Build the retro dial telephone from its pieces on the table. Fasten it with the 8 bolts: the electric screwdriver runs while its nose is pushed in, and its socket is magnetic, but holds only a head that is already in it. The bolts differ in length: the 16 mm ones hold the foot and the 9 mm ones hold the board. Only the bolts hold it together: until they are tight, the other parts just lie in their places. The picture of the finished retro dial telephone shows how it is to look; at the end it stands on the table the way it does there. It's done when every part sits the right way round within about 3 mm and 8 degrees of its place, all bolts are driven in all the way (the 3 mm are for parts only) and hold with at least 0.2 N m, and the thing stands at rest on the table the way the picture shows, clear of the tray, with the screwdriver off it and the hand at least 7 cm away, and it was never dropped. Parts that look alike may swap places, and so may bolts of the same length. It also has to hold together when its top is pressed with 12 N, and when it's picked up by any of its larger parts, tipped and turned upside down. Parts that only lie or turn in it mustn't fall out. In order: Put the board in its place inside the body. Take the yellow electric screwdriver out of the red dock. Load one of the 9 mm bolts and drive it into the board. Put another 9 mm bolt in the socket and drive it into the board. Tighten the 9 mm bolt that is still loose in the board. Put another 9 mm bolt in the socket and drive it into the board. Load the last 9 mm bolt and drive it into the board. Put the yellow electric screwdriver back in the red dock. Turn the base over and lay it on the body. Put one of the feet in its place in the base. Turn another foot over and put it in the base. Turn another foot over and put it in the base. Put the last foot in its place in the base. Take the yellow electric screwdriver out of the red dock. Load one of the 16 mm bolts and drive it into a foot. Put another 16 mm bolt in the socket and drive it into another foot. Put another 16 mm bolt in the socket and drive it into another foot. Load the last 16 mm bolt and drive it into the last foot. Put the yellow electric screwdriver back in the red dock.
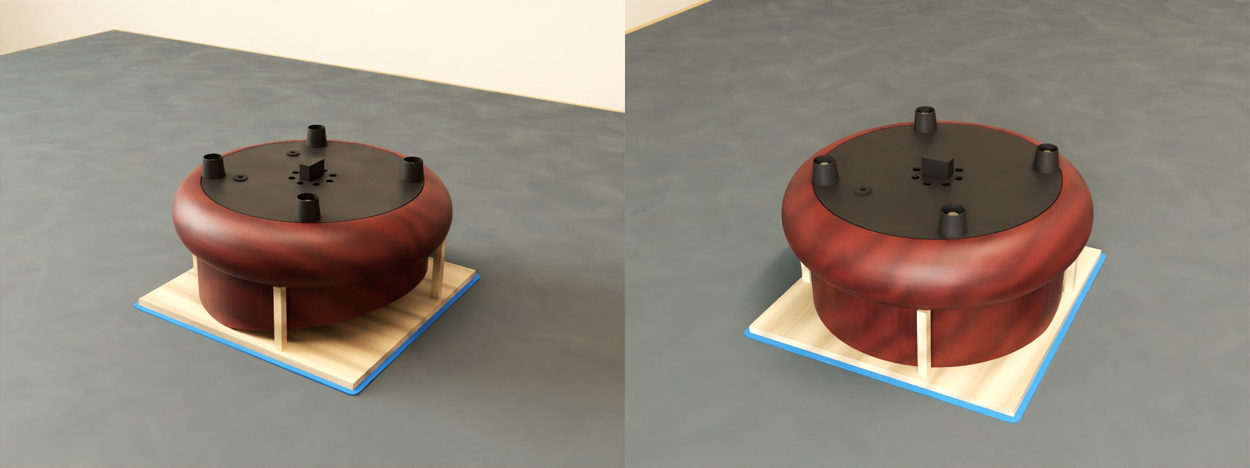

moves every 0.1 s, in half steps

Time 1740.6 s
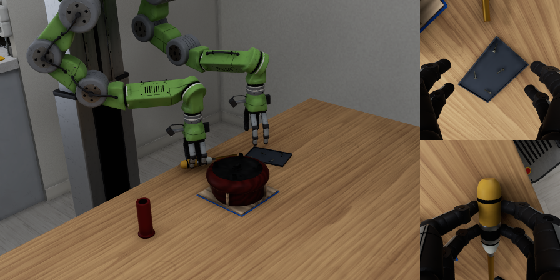C525 R481705656500600499472501596022t519481645i518519645m482519645r482481645e405634649 L534689670500600499486501599101t519559647i518443647m482442647r482557647e473627719

L510516507499526497500t500495500i500511500m500511500r500488500
L508516508499526497500t500493500i500512498m500512498r500487496
L508516508499524497500t500492500i500512493m500512493r500487492
L508516508499524497500t500491500i500512489m500512489r500487487
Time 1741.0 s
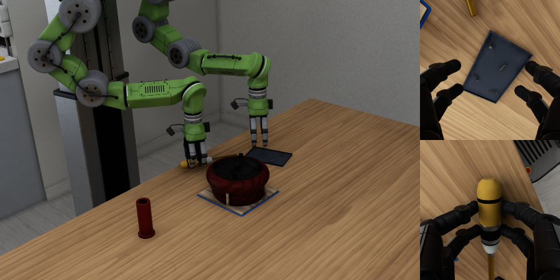C525 R481705656500600499472501596022t519481645i518519645m482519645r482481645e405634649 L536693672502600498505502600078t519551647i518457644m482457644r482541643e473630720

L506516505499524497500t500491498i500512486m500513486r500488488
L508516506499524497500t500491494i500511490m500511490r500489492
L508516506500524496500t500491491i500511494m500511494r500490496
L506516507500524496500t500491488i500510499m500510499r500491499
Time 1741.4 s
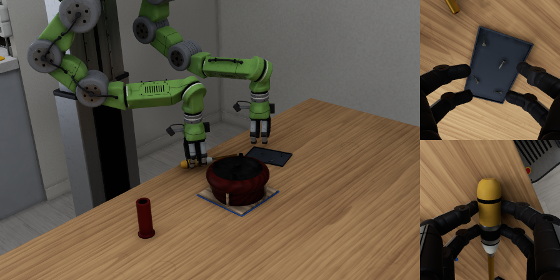C525 R481705656500600499472501596022t519481645i518519645m482519645r482481645e405634649 L538697673503600497524502597052t519539641i518472631m482472631r482527631e474632720

L506516505499524497500t500489490i500512500m500512500r500488500
L508518506499524497500t500490493i500512500m500512500r500489500
L509518504499524497500t500492497i500505500m500505500r500495500
L509518504500524496500t500493499i500505500m500505500r500496500
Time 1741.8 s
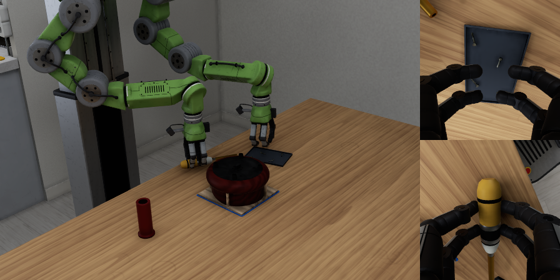C525 R481705656500600499472501596022t519481645i518519645m482519645r482481645e405634649 L540701674504600496542502591027t519527631i518484631m482484631r482515631e474635720

L508518506500524496500t500490500r500498500
L506516507499524497500t500493499i500502499m500502499r500498499
L506514507501520498500t500494497i500511495m500510495r500490495
L505510504501514498500t500490494i500518489m500518489r500482489
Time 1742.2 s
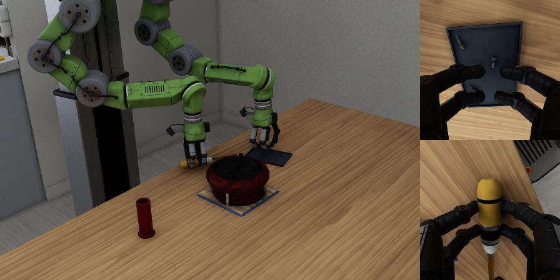C525 R481705656500600499472501596022t519481645i518519645m482519645r482481645e405634649 L542705675506600495557501582014t519518630i518488630m482488630r482512630e475637721

L501506503499510497500t500488493i500519487m500519487r500481487
L499502502t500498503i500492504m500493504r500507504
L499500502500502500500t500502504
hold
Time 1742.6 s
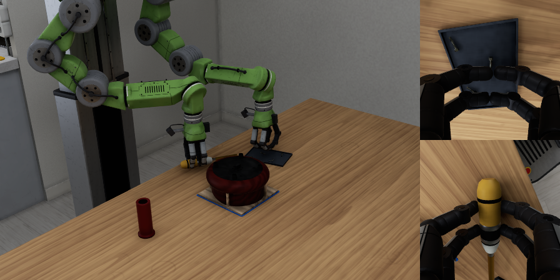C525 R481705656500600499472501596022t519481645i518519645m482519645r482481645e405634649 L543706675506600495561500579000t519511628i518495626m482493628r482507628e475637721

hold
hold
L498498499
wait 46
L497500501
